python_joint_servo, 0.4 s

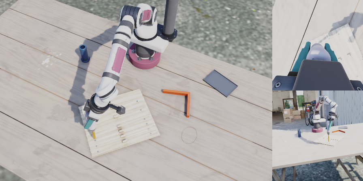R joints -11 46 65 -46 79 71, 532 17 178, 14 -35 -93, -96 -29 -3, 36. Camera 862 392 1091, -49 -25 -83, -46 89 0
arm.servo_j([-0.200, 0.808, 1.128, -0.799, 1.387, 1.241])
arm.gripper.move(0.036)

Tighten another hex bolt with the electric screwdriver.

arm.servo_j([-0.284, 0.745, 1.321, -0.909, 1.259, 1.624])
arm.gripper.move(0.026)
